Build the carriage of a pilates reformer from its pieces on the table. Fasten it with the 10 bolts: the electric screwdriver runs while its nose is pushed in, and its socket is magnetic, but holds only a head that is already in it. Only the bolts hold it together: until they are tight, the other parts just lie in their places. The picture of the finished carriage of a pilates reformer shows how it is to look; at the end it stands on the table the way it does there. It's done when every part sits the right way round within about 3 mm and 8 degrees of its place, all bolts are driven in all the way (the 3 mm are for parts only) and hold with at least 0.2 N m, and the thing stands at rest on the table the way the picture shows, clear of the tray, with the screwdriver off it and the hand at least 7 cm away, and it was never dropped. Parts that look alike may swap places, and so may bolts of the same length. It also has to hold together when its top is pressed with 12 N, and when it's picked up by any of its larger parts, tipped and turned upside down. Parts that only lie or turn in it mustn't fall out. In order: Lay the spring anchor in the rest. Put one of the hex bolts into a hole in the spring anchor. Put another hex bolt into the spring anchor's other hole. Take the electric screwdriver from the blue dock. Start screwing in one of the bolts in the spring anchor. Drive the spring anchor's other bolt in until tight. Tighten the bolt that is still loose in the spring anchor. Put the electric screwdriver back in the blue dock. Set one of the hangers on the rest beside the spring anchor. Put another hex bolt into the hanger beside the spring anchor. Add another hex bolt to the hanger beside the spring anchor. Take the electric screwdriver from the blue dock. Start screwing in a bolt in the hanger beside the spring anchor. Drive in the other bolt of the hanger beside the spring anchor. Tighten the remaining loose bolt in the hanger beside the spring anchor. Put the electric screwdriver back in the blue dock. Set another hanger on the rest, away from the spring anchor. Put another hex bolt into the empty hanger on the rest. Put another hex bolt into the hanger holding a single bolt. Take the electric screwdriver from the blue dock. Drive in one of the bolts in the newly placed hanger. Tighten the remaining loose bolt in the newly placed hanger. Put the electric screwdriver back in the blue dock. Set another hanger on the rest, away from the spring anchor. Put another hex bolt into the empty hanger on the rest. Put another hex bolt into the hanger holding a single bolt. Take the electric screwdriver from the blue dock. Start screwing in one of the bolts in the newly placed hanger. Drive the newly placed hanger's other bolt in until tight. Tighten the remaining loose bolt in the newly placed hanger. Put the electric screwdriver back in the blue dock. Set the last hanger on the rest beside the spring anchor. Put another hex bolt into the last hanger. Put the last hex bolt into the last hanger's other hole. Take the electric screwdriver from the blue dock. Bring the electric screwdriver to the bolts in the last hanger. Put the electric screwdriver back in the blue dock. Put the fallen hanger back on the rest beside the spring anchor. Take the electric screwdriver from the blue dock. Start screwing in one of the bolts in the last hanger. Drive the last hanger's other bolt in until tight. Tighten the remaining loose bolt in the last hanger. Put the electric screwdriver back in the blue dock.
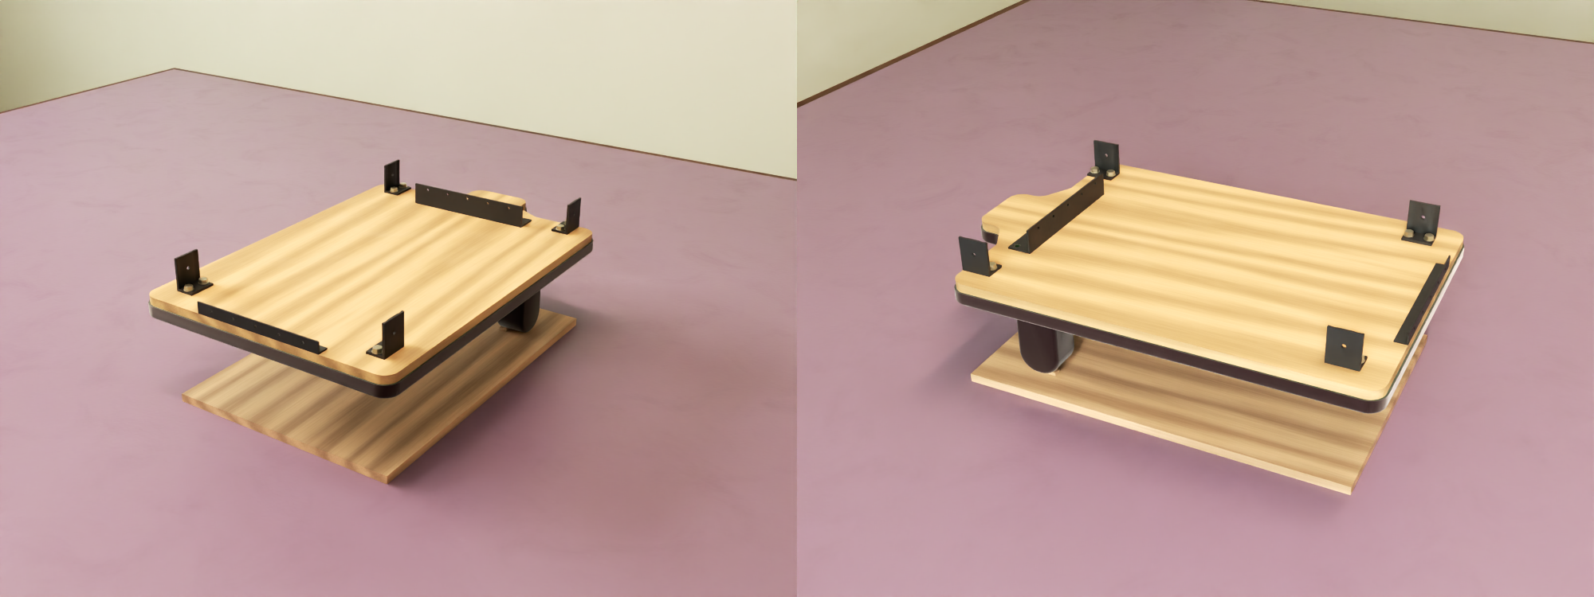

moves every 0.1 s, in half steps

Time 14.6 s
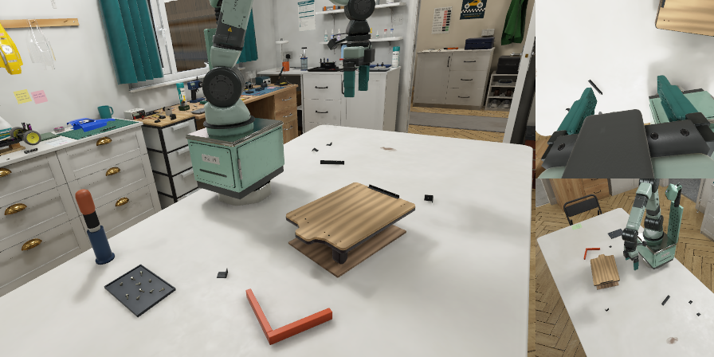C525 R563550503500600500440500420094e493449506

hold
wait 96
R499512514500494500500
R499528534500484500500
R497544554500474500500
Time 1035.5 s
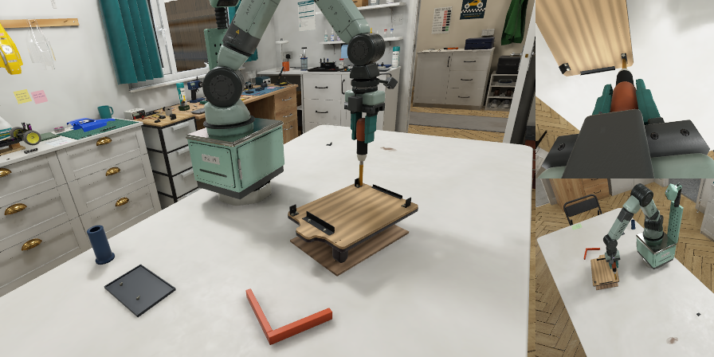C525 R559575467500600500443500582034e513458502

hold
R500500500
R500506500
R500512500
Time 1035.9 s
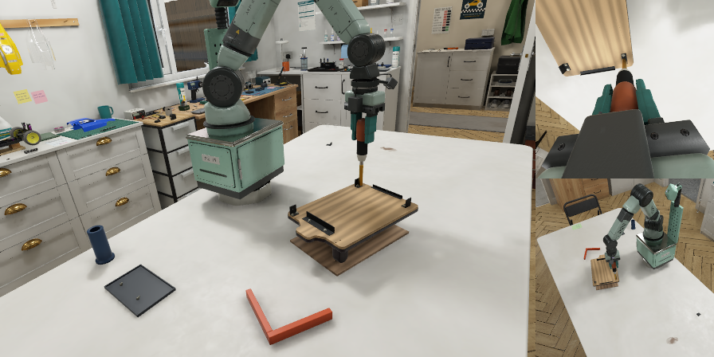C525 R559575467500600500443500582034e513458502

R500512500
R500506500
R500498500
R498492502
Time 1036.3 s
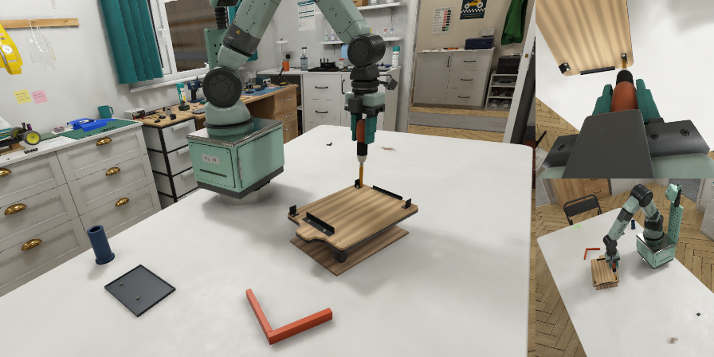C525 R559576467500600500443500582034e513459502

hold
hold
R500496500
hold
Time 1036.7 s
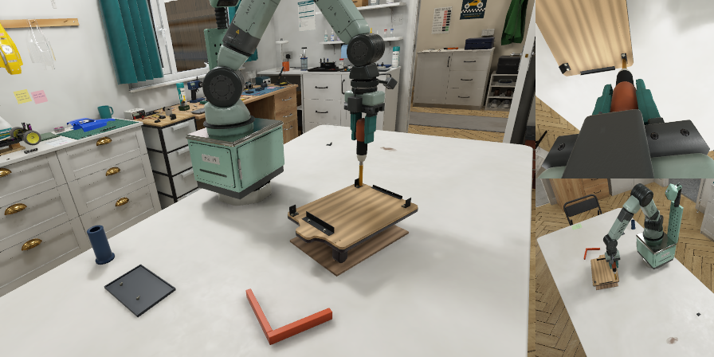C525 R559575467500600500443500582034e513458502

hold
hold
hold
hold
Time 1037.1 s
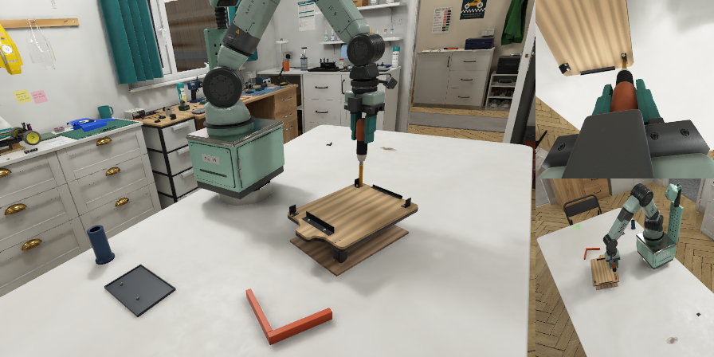C525 R559575467500600500443500582034e513458502

hold
hold
hold
hold
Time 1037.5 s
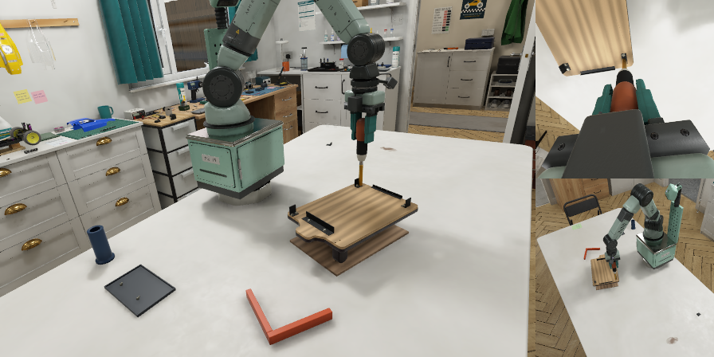C525 R559575467500600500443500582034e513458502

hold
hold
hold
hold
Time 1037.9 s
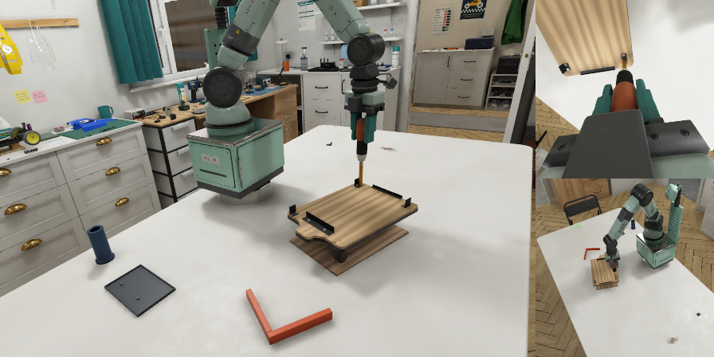C525 R559575467500600500443500582034e513458502

hold
hold
hold
hold
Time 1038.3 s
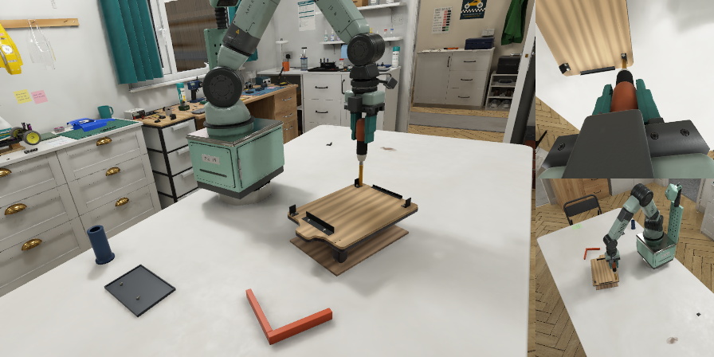C525 R559575467500600500443500582034e513458502

R500500500
R500506500
R500512500
R500512500
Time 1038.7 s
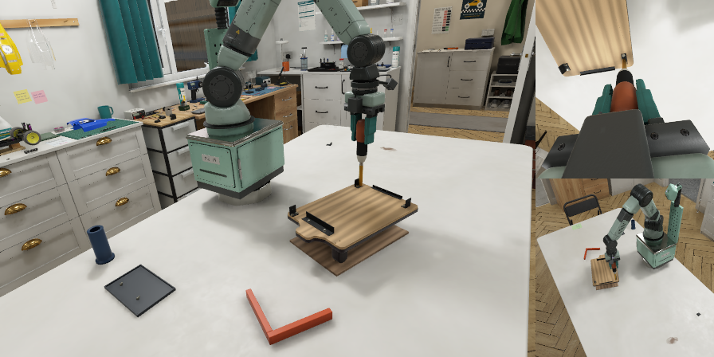C525 R559576467500600500443500582034e513459502

hold
R500498500
R500492500
R500494502
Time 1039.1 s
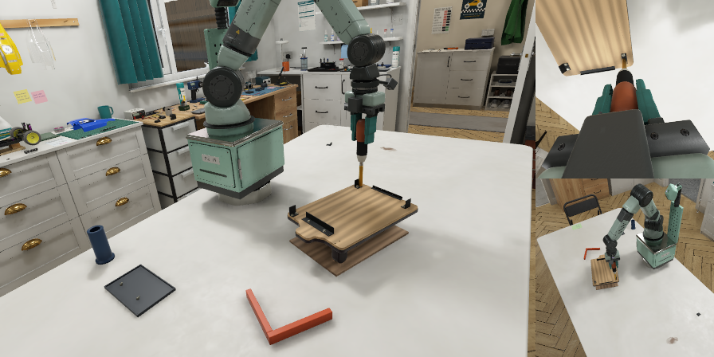C525 R559575467500600500443500582034e513459502

R500494502
hold
R500496500
hold
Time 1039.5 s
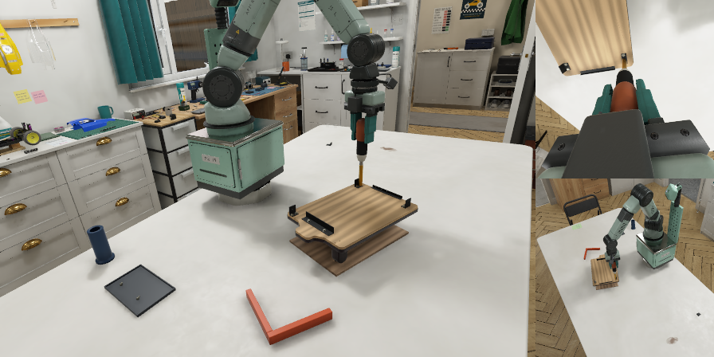C525 R558575467500600500443500582034e513458502

hold
hold
hold
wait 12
R500504500
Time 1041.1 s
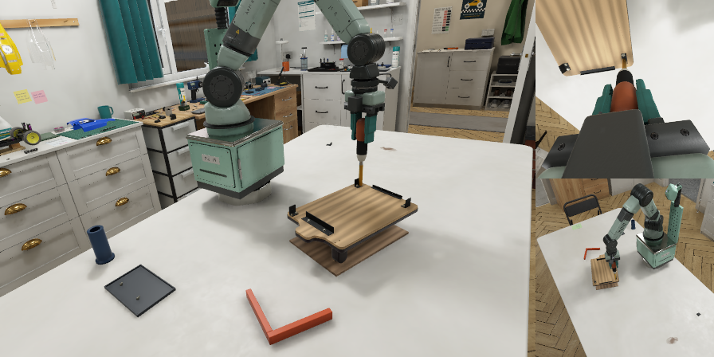C525 R558575467500600500443500582034e513458502

R500512500
R500514500
hold
R500502500
